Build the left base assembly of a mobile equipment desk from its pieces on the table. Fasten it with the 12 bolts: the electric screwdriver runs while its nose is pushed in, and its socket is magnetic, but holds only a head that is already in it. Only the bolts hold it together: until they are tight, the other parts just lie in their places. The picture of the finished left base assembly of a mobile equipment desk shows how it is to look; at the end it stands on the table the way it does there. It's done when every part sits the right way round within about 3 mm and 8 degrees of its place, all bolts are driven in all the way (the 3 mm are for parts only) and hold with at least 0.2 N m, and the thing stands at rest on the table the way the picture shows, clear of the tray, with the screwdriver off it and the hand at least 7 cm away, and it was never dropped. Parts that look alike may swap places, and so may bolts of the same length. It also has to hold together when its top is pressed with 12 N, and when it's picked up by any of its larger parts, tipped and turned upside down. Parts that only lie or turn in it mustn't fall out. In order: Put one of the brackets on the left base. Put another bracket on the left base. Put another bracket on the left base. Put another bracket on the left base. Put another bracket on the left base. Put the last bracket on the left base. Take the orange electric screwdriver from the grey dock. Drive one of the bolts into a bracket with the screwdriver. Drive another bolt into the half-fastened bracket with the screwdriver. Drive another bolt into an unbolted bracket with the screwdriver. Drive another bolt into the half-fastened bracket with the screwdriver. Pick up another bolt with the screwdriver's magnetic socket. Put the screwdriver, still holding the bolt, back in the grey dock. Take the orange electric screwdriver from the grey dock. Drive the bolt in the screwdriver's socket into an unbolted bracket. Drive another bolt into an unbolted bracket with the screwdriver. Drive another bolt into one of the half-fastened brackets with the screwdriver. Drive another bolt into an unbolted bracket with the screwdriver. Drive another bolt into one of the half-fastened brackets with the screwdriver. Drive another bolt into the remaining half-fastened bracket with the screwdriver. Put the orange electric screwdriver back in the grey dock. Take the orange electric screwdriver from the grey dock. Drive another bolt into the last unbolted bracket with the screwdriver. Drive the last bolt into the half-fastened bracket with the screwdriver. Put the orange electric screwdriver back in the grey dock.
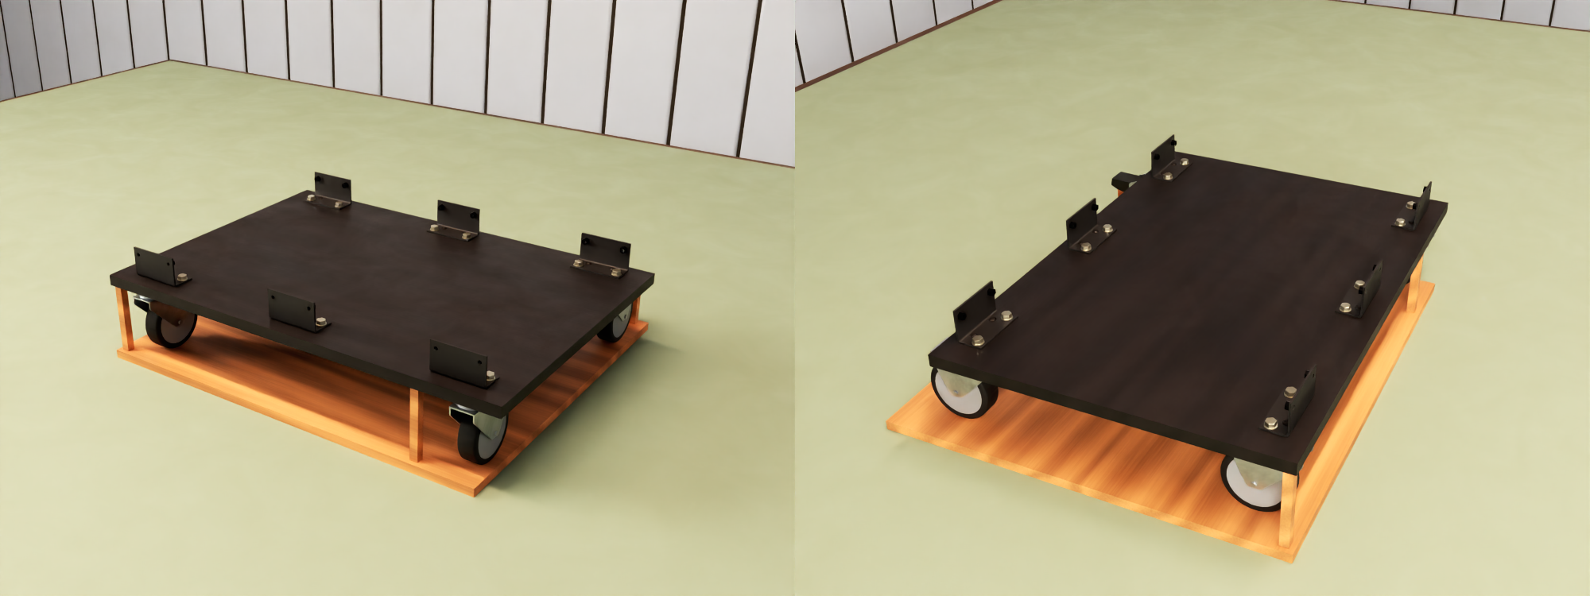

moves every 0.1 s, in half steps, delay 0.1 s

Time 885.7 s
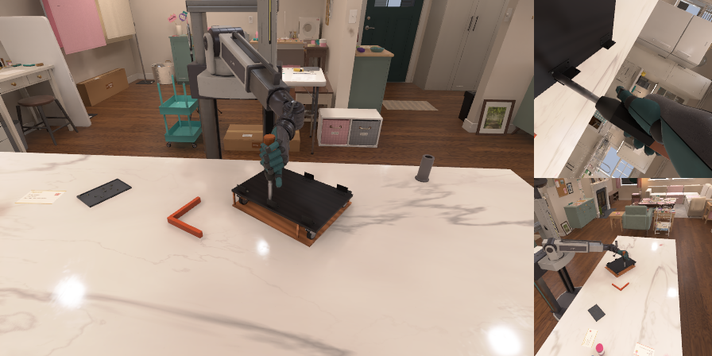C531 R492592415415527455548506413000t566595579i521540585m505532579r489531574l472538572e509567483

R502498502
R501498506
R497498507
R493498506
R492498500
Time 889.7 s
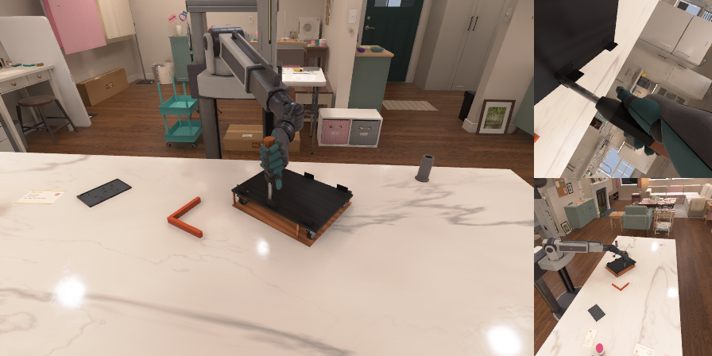C531 R492594415415528455549506413000t565596579i521540585m505532579r489531574l472538572e509568483

R498508498
hold
Rr500499494
hold
hold
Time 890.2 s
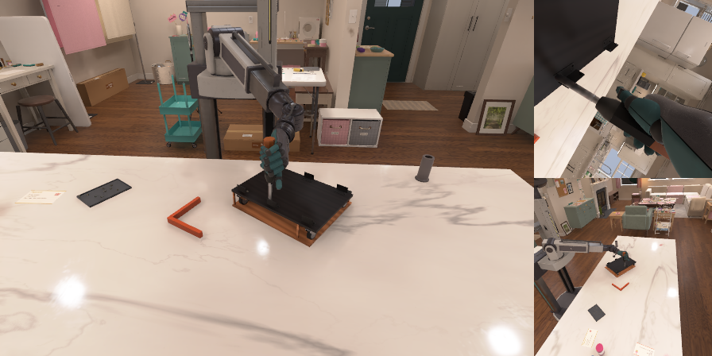C531 R492594415415528454549506413000t565596579i521540586m504532579r489531574l472538572e509568483

hold
hold
hold
hold
hold
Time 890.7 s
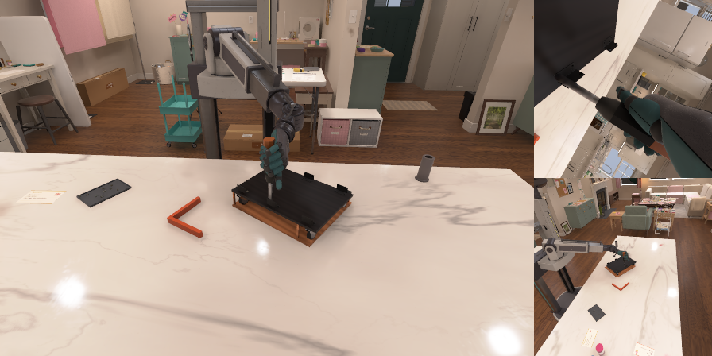C531 R492594415415528455549506413000t565596579i521540586m504532579r489531574l472538572e509568483

hold
hold
hold
hold
hold
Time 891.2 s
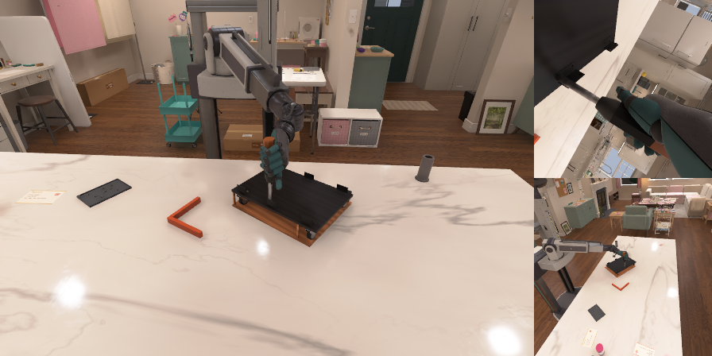C531 R492594415415528455549506413000t565596579i521540586m504532579r489531574l472538572e509568483

hold
hold
hold
hold
hold
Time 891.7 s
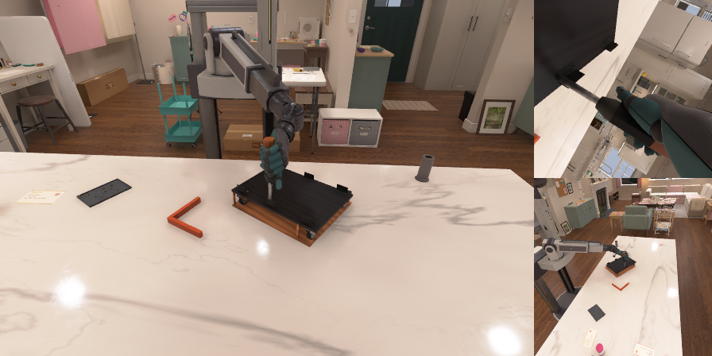C531 R492594415415528455549506413000t565596579i521540586m504532579r489531574l472538572e509568483

hold
hold
hold
hold
hold
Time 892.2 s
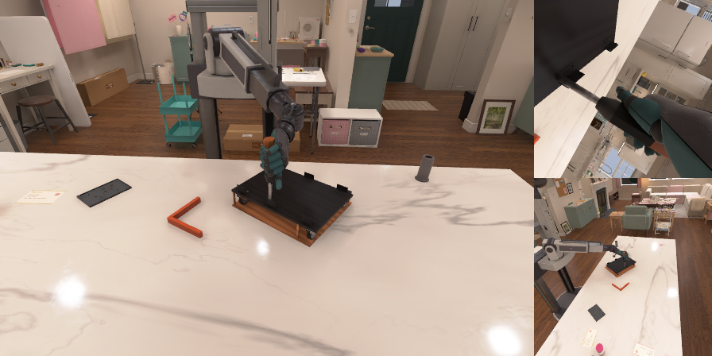C531 R492594415415528455549506413000t565596579i521540586m504532579r489531574l472538572e509568483

hold
hold
hold
hold
hold
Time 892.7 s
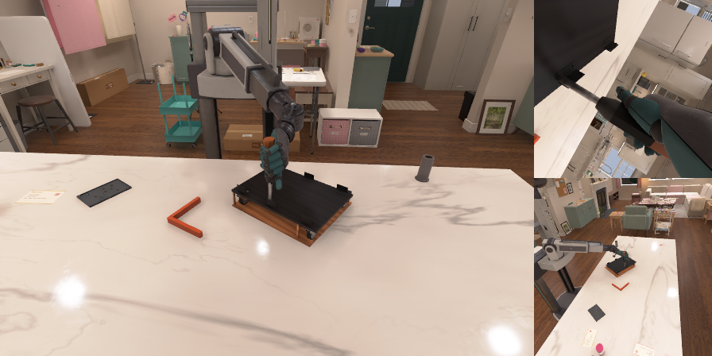C531 R492594415415528455549506413000t565596579i521540586m504532579r489531574l472538572e509568483

hold
hold
hold
hold
hold
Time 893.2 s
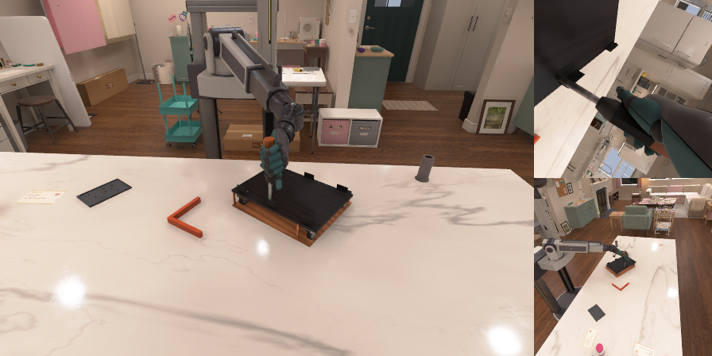C531 R492594415415528455549506413000t565596579i521540586m504532579r489531574l472538572e509568483

hold
hold
hold
hold
hold
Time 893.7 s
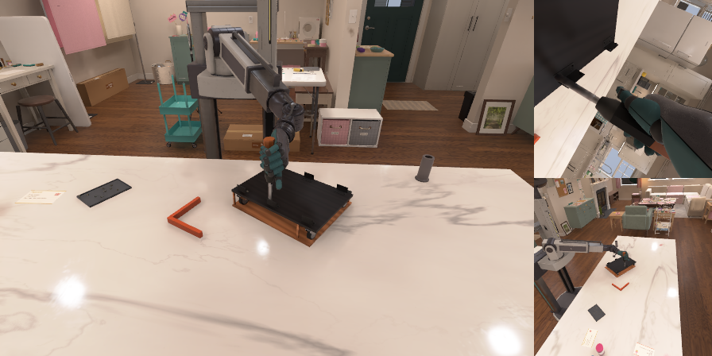C531 R492594415415528455549506413000t565596579i521540586m504532579r489531574l472538572e509568483

hold
hold
hold
hold
hold
